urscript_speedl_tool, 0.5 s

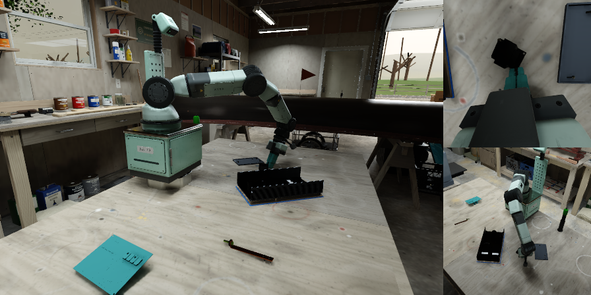R 243 399 1141, -35 92 -18, -45 0 89, 6. Camera 418, 0 26 97, 100 -1 0

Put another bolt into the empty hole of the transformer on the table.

speedl(in_tool([0.005, -0.005, 0.002, 0.00, 0.00, 0.00]), a=5)
rq_move(254)
